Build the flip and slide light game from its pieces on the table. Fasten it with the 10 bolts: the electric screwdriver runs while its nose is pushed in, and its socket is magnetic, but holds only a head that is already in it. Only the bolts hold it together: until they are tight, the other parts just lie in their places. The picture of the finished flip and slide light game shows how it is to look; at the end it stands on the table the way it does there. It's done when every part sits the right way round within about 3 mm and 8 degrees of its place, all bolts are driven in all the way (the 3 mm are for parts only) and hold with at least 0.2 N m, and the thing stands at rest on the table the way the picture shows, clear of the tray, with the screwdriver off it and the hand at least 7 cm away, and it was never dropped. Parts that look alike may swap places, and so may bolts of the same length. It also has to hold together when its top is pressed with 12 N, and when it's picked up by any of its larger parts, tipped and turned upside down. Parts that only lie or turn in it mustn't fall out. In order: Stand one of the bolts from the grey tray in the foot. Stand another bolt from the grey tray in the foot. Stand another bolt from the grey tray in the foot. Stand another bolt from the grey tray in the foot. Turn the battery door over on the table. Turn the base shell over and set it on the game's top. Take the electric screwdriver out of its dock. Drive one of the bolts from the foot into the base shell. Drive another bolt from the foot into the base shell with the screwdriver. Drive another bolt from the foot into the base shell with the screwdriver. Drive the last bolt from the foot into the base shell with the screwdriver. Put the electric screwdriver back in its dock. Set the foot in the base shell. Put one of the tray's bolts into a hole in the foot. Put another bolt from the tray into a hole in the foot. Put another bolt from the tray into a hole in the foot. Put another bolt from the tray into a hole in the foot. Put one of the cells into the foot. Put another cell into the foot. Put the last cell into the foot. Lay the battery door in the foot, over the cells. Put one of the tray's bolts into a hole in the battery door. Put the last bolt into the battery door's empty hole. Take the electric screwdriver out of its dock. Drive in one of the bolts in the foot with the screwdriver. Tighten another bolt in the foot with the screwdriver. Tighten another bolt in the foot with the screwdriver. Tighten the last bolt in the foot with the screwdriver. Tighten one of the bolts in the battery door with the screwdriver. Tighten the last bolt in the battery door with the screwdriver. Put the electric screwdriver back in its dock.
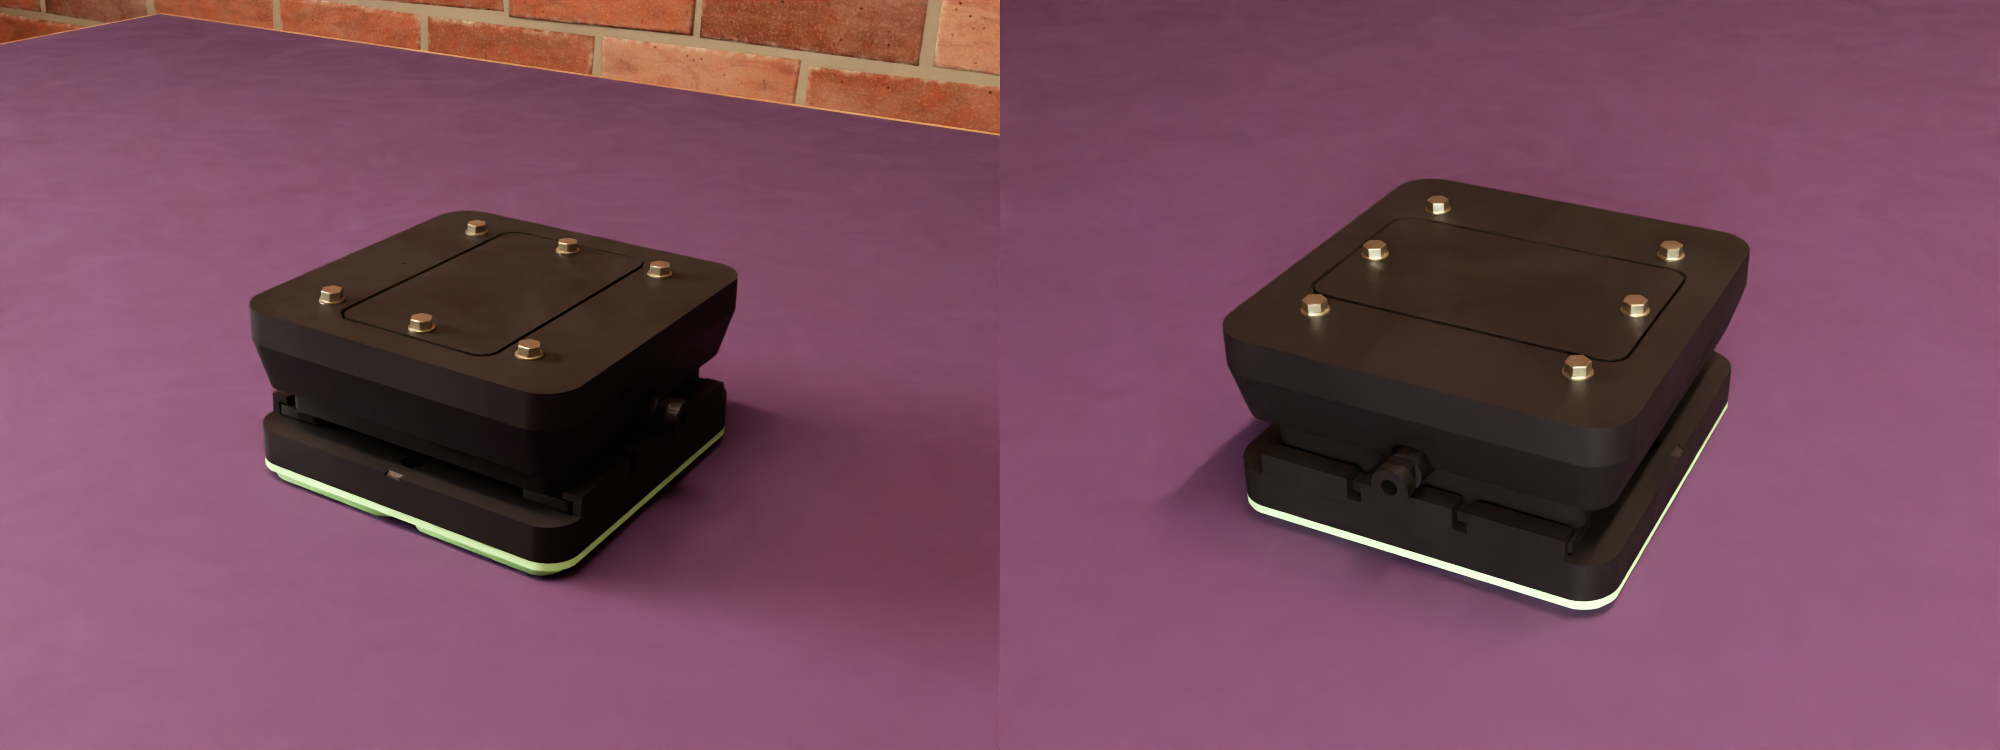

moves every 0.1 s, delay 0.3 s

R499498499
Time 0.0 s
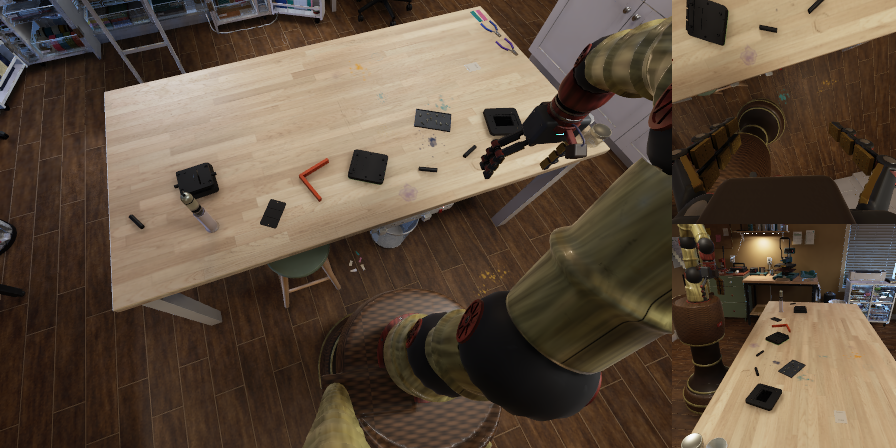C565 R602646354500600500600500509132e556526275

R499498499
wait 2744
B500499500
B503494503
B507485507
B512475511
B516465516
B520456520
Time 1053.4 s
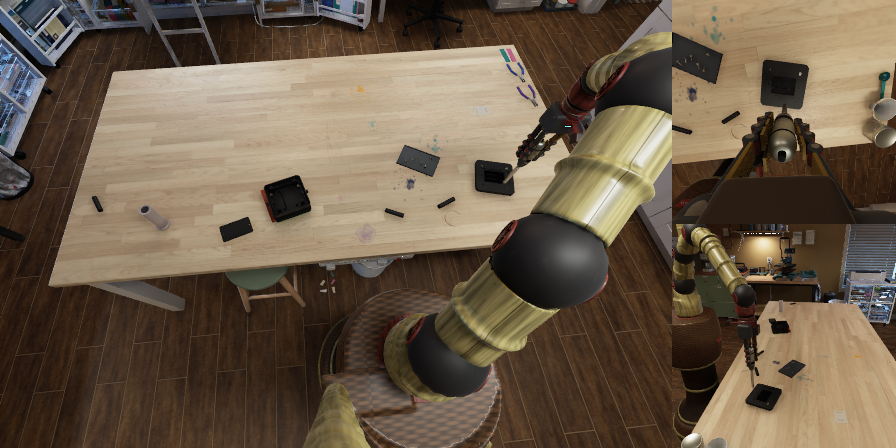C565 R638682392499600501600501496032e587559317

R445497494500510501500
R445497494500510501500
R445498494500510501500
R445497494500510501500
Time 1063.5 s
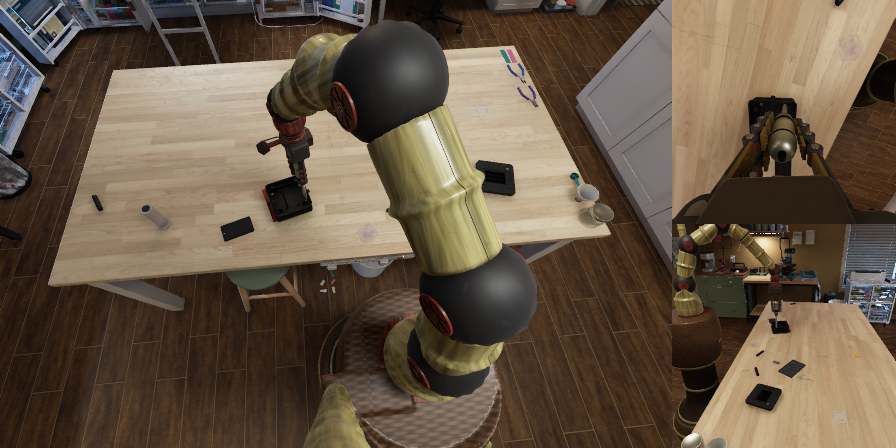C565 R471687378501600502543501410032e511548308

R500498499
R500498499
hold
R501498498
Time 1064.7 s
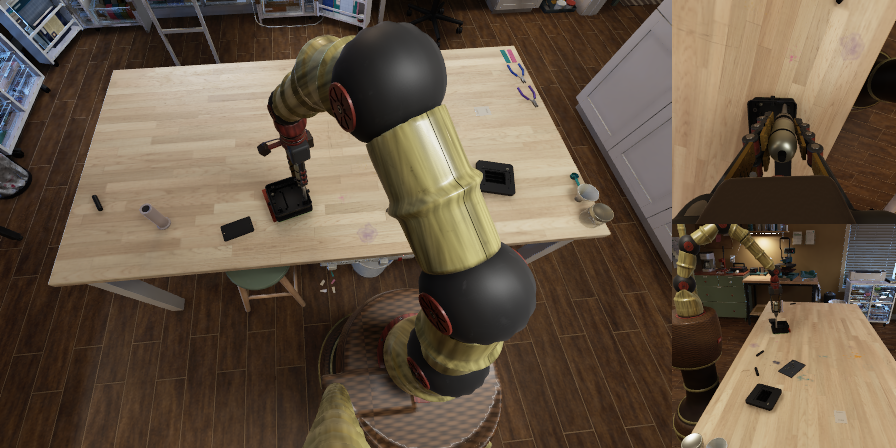C565 R471688378501600502543501410032e511549309

R501498498
R501498499
R501499499501500500500
R501500500
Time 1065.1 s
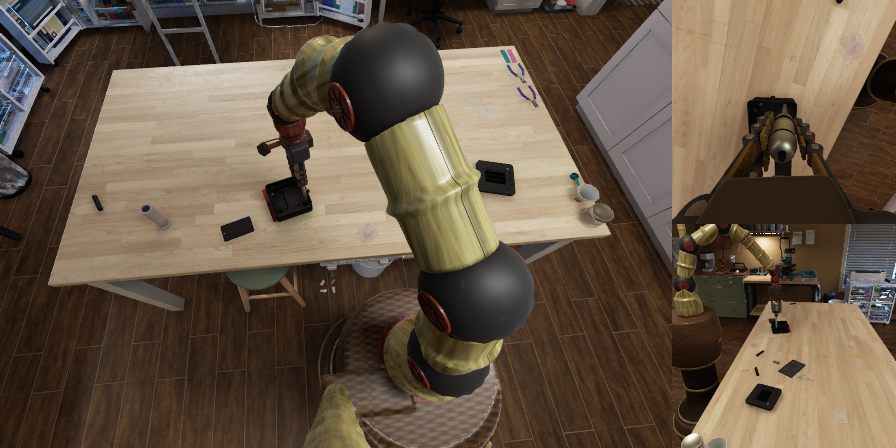C565 R470689378501600501543501410032e511549309

R501501500
R501501500
R501500499
R501501499
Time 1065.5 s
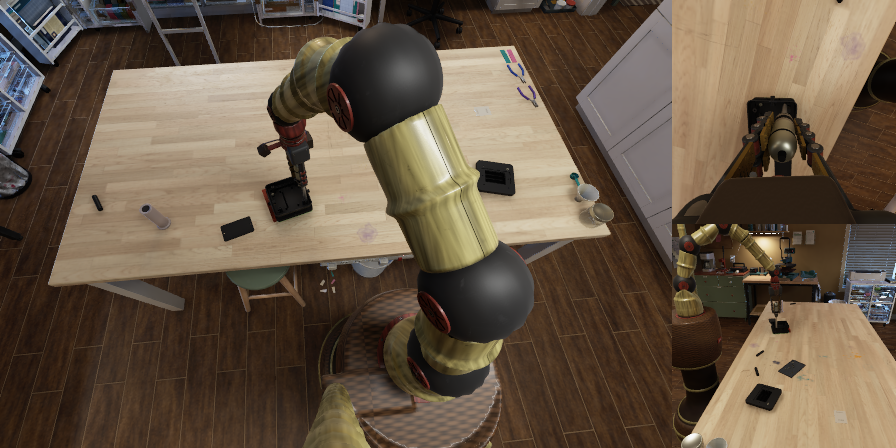C565 R470690379501600501543501410032e510550309

R501497499
hold
hold
hold
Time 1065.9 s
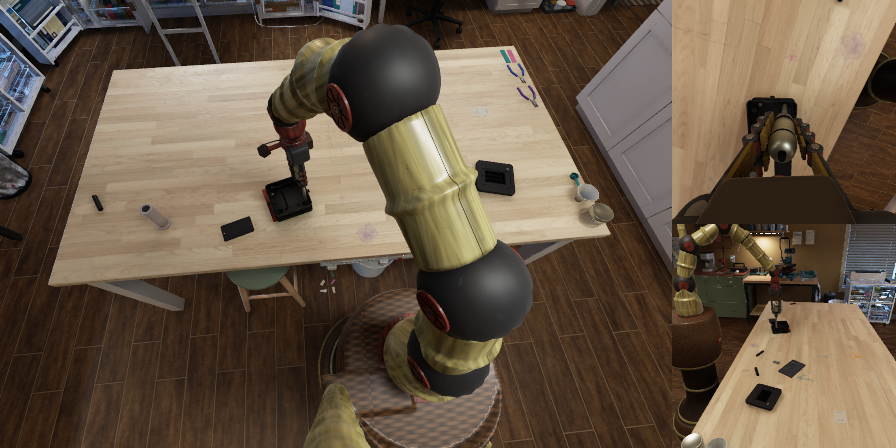C565 R470690379501600501543501410032e510550310

hold
hold
hold
hold
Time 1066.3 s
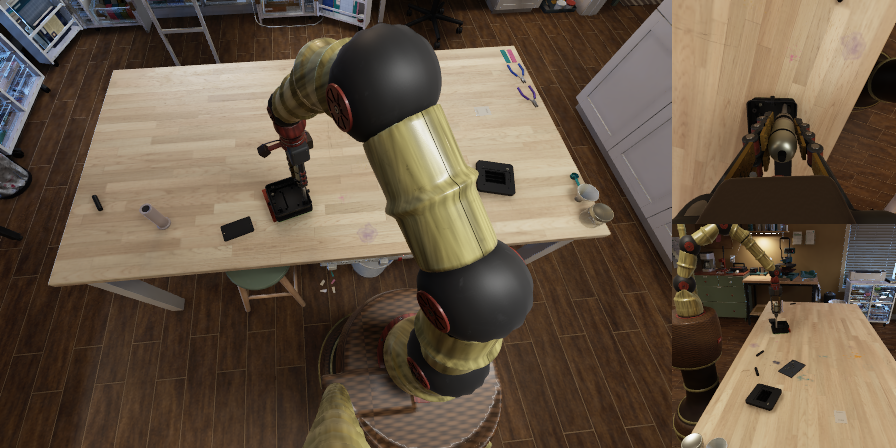C565 R470690378501600502543501410032e510550309

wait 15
R501498499
R501500499
R501503499
R502506499
R502507498
R502507498501500500500
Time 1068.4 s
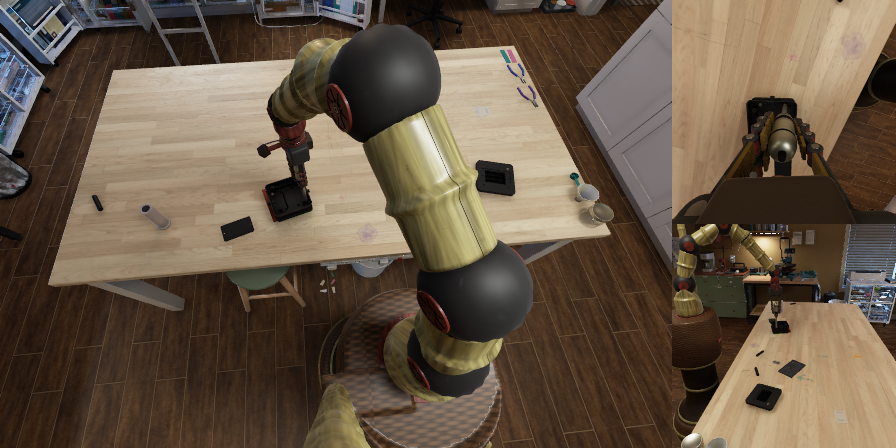C565 R470690379501600501543501410032e510550310

R502506497
R503507498
hold
hold
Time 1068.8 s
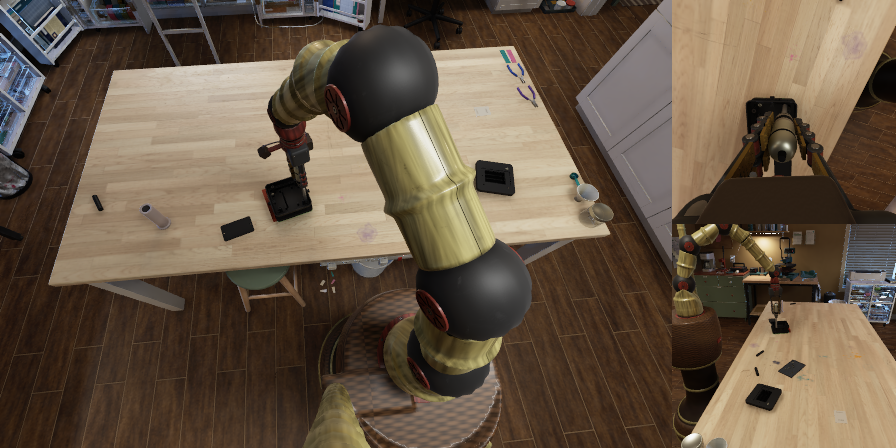C565 R470691379501600502543501410032e509551311

hold
R502507497
hold
hold
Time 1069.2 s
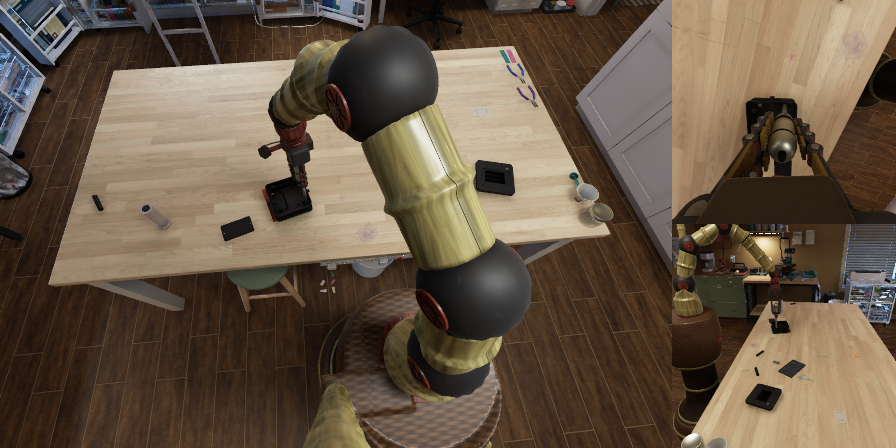C565 R470692379501600502543501410032e510551311

R503507498
hold
hold
R502507498
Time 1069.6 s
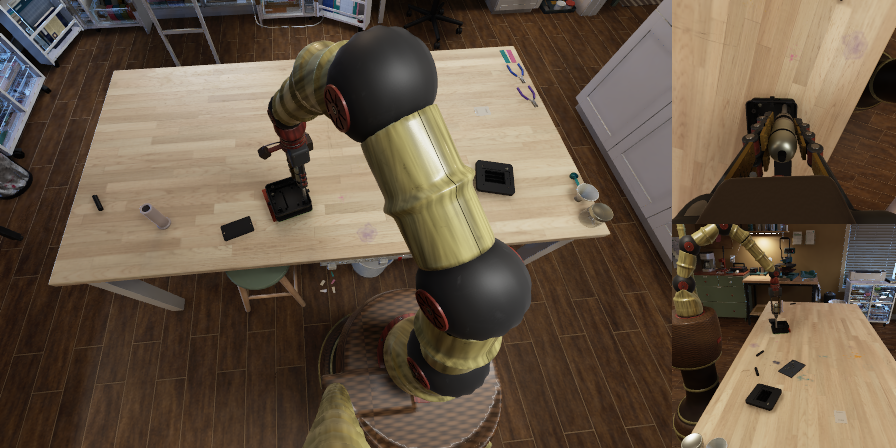C565 R470692379501600502543501410032e509551311

hold
R503508497
hold
R503508497
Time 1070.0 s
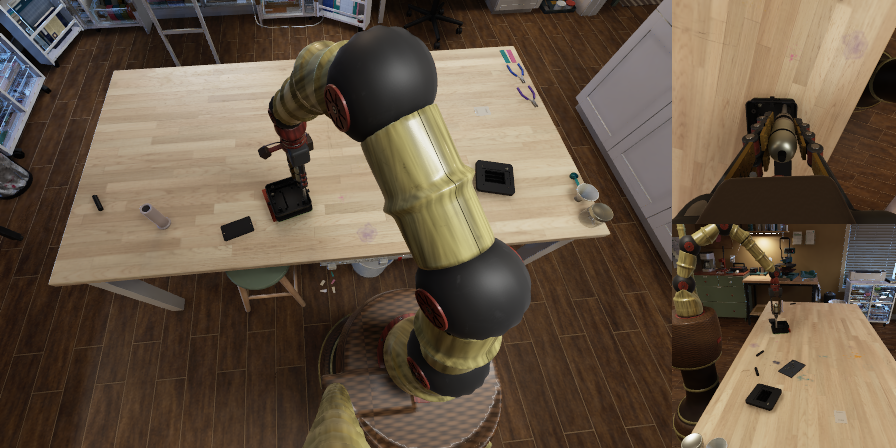C565 R470692379501600502543501410032e509551311

hold
hold
R503508497
hold
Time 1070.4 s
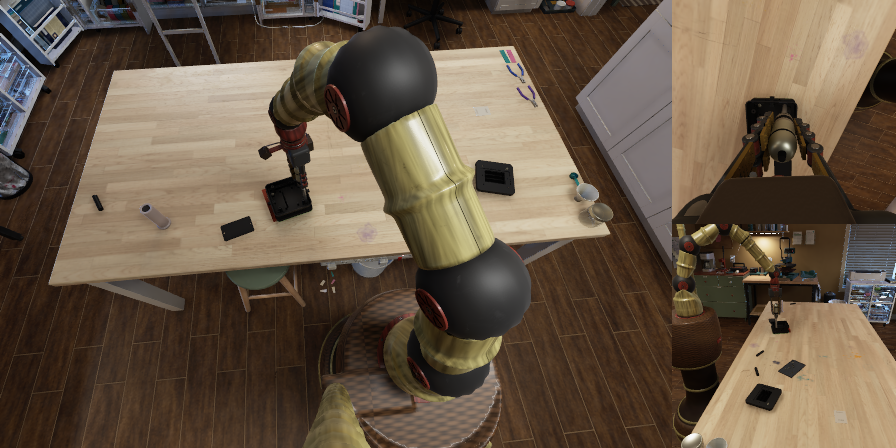C565 R470692379501600502543501410032e509551311

hold
hold
hold
hold
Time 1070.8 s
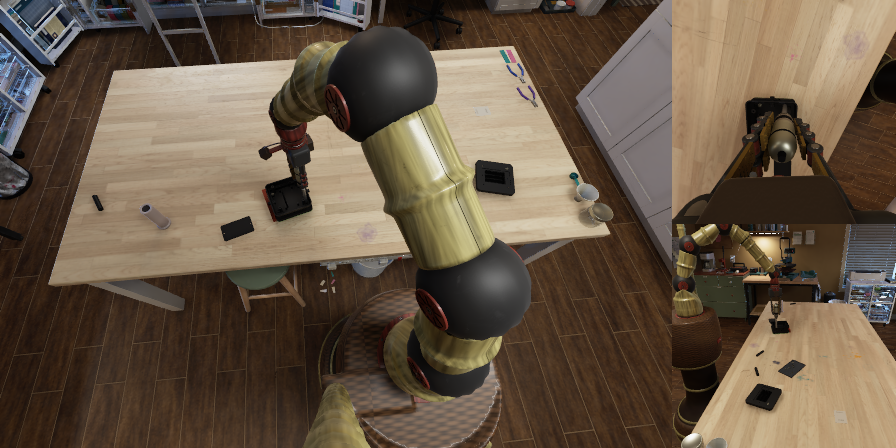C565 R470692379501600502544502410032e509551311

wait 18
R502506498
R502502499
R501500500500500499500
R500497503499500499500
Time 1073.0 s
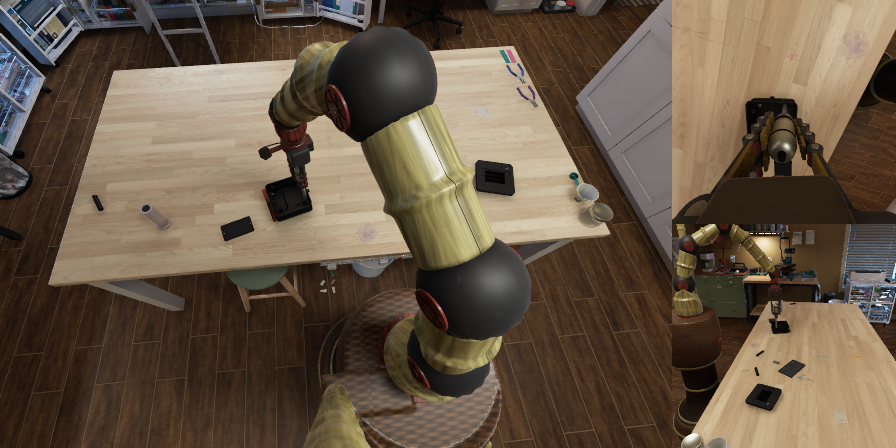C565 R470692379501600502543501410032e509551311

R498498507495500497500
R495500513491500495500
R492502518487500493500
R491505521485500492500
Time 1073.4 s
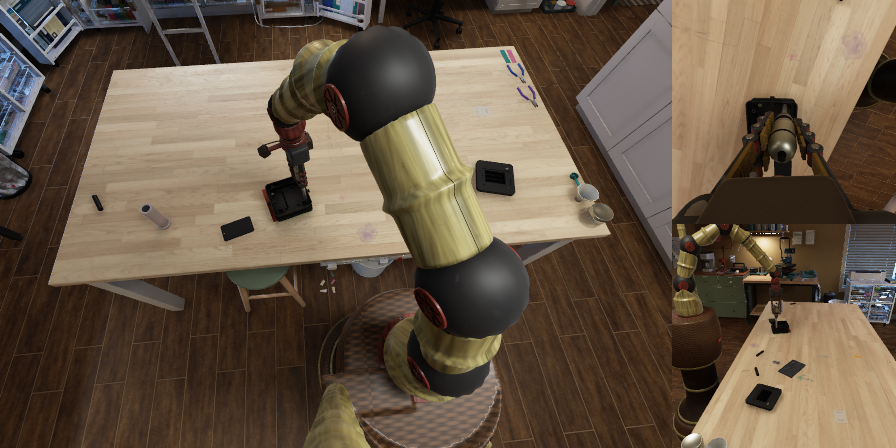C565 R470691380502600500543499410032e509551312

R490507521484500493500
R491510520484500493500
R492509518487500495500
R494506514491501497500
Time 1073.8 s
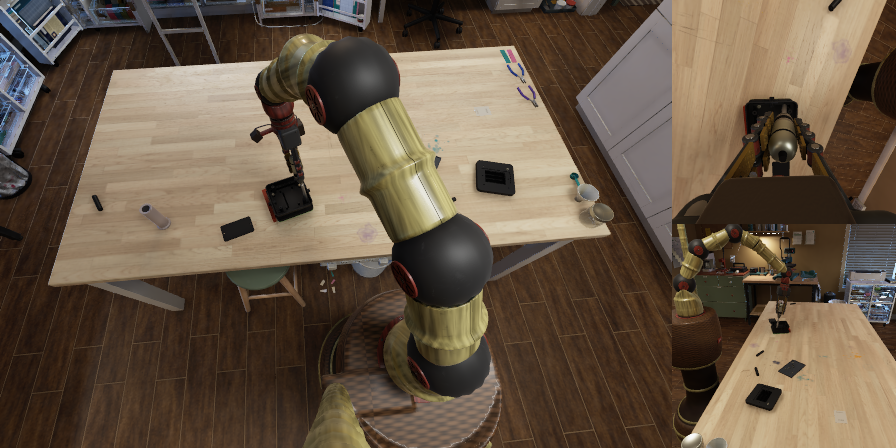C565 R467692386513597480542477412032e502563324

R496500509496501499500
R498494505
R500491501501500501500
R501492500
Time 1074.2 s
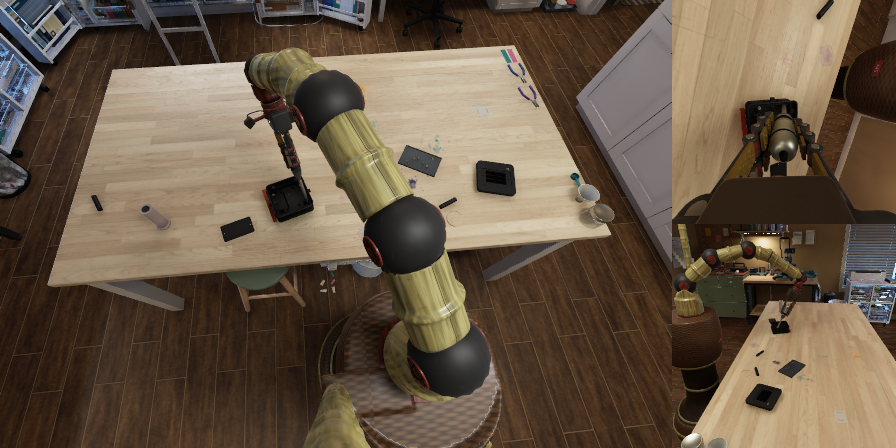C565 R464695394523588458537452420032e495588339

R502497500499500500500
R501499500
hold
hold
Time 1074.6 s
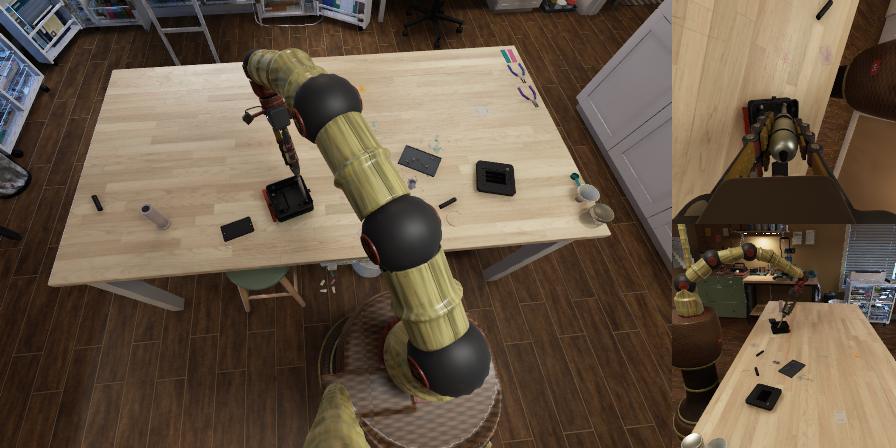C565 R463693395522589459537454420032e495587339

hold
hold
hold
hold
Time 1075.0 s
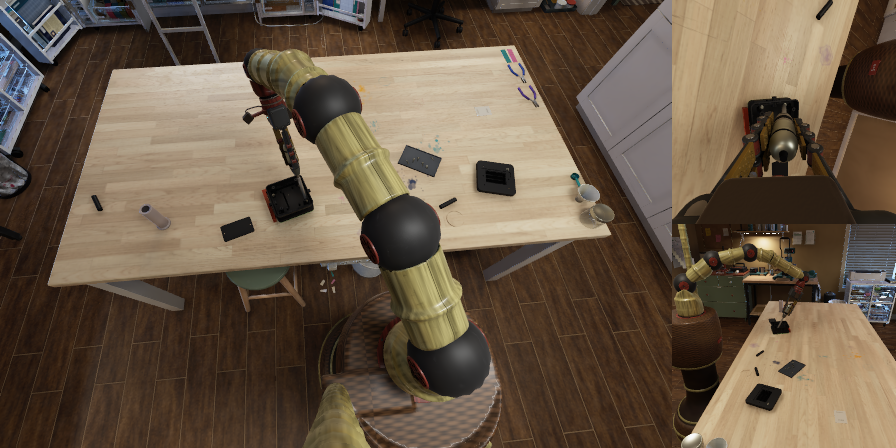C565 R463694395522588458537453420032e495588339

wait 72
R501495499
R501490499
R504484500
R514480500
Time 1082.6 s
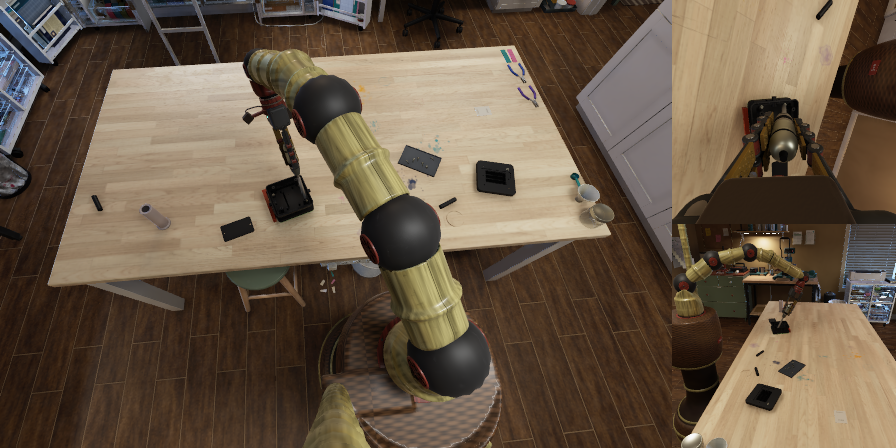C565 R463693395522588458537453420032e495587339

R527479501501500501500
R542485503502501502500
R552490504504501502500
R557494504504501501500
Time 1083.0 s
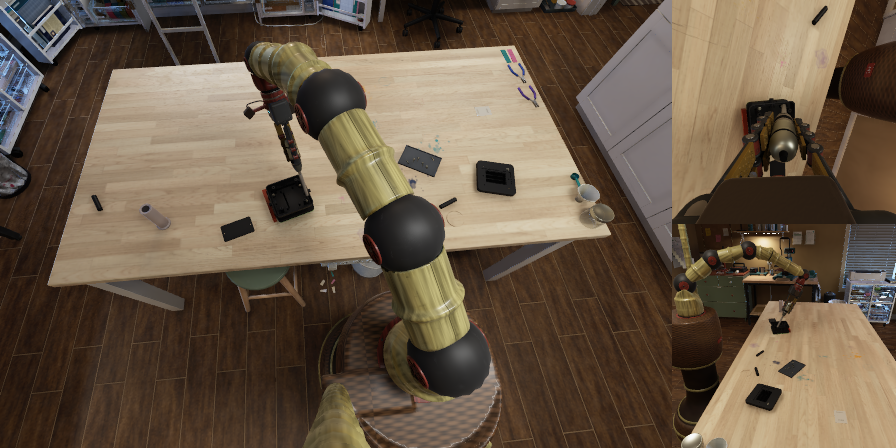C565 R468687396522589459538454420032e499582338

R557494504504501501500
R556496504503500501500
R556496505503500501500
R556495507504501501500
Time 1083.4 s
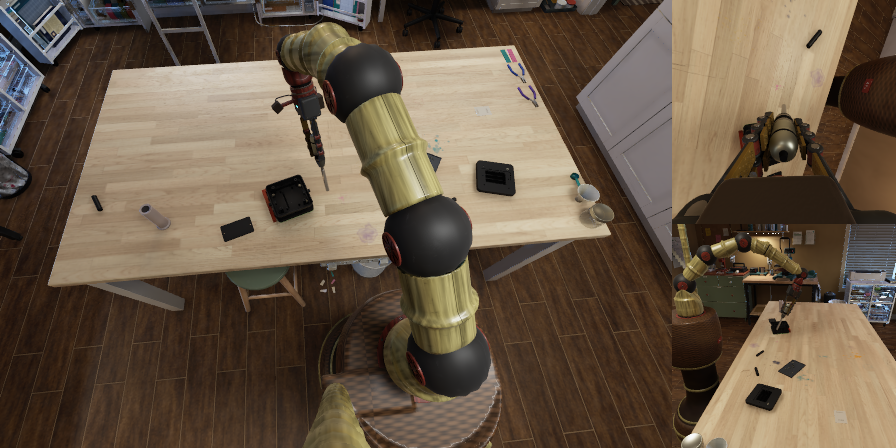C565 R486685398519591463538459417032e508573336

R557495507504501501500
R557495505504501501500
R557495504504500501500
R557494505504500501500
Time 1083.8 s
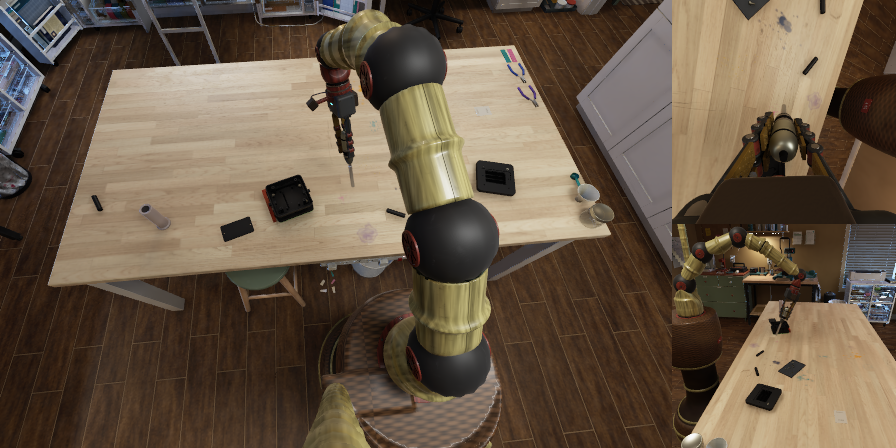C565 R512684401516593468538464414032e524565334

R557494505504501501500
R557494506504501501500
R557495505504501501500
R557495504504500501500
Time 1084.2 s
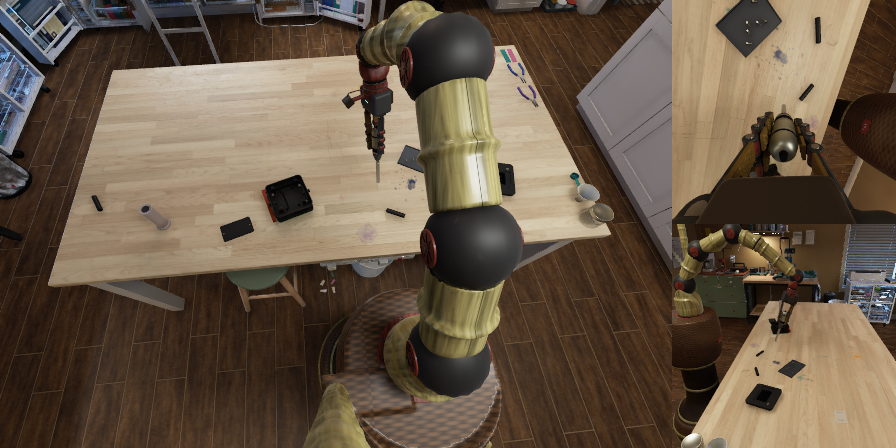C565 R532683403514595472538469413032e532561333

R557496503503500501500
R557496504504501501500
R557497505504501501500
R556496505504501501500
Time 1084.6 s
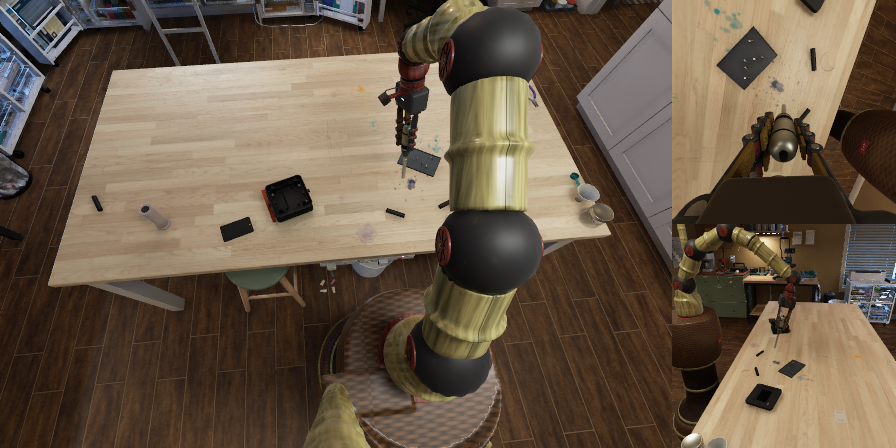C565 R555683405511597477537475411032e544559331

R555496504504501501500
R554496504504501501500
R554497503504500501500
R555497504504500501500
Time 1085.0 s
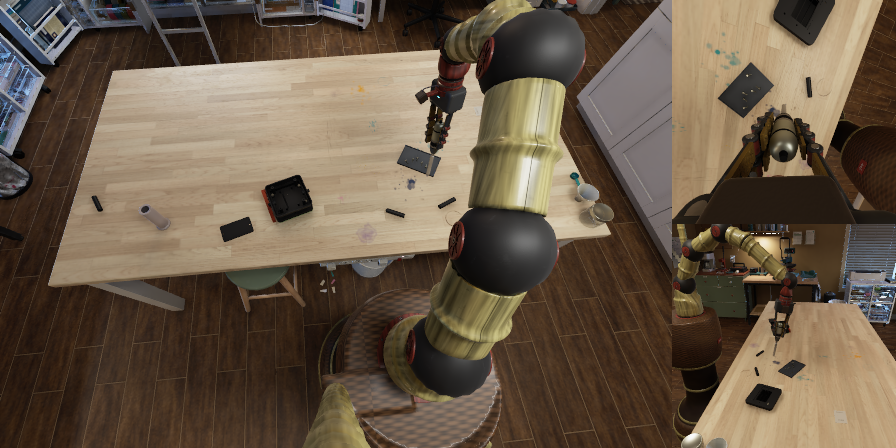C565 R580682407508598483536481409032e558559330

R555497504504501500500
R556497505504501500500
R555497504504501501500
R554497504505501501500
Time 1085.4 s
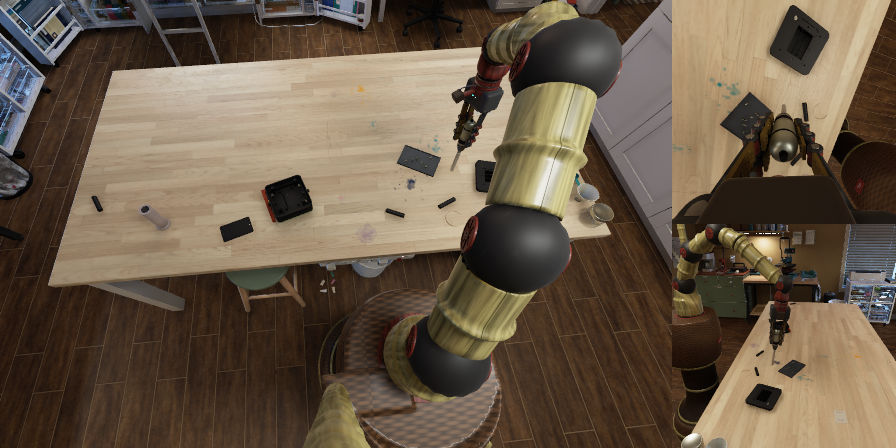C565 R603682409506599488536487408032e570562330

R554497503505501500500
R554499503504501500500
R555500503504501501500
R556502504504501501500
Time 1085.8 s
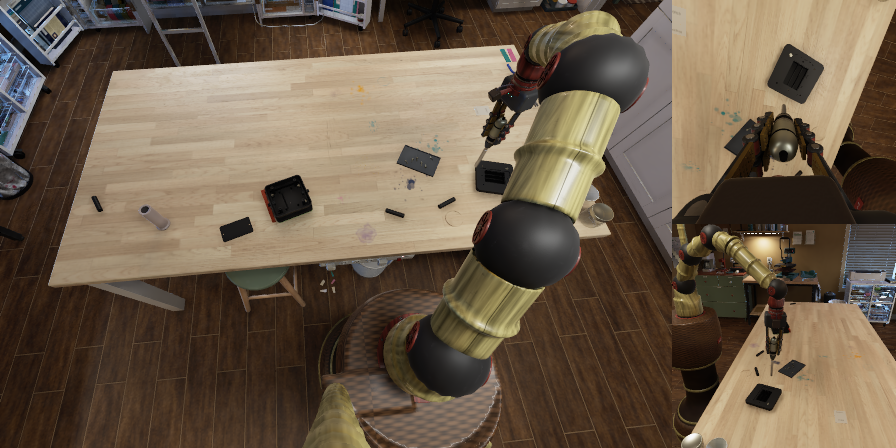C565 R623682411503600493535492407032e579566330

R553505503504501501500
R545510502504500500500
R533513501504500500500
R517510500
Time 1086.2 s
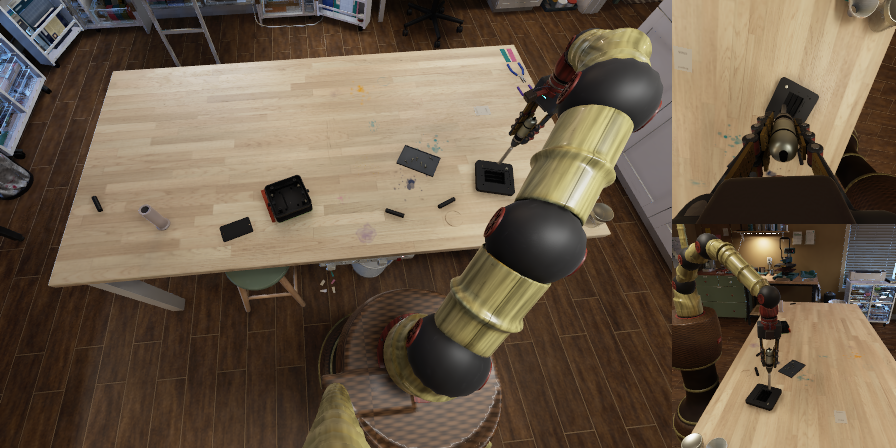C565 R649684413501600498533498406032e594577331

R505504500
R498501500
R498500499500500499500
R499501499
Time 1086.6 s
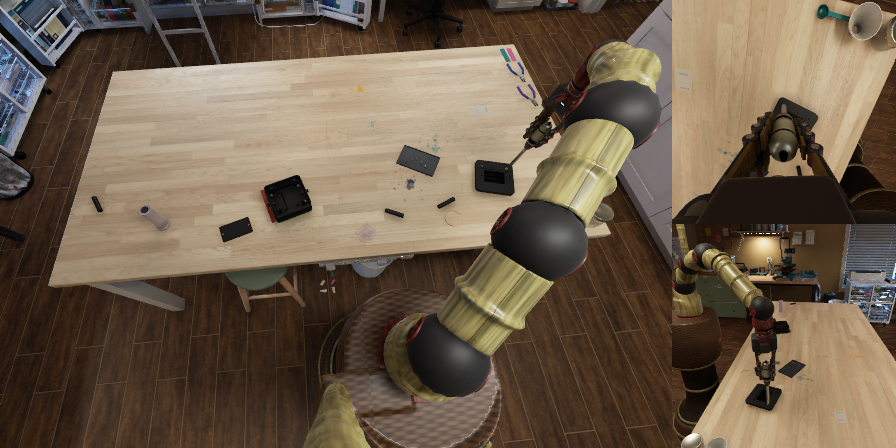C565 R658689414500600501533501406032e599584331

R500500499
hold
hold
hold
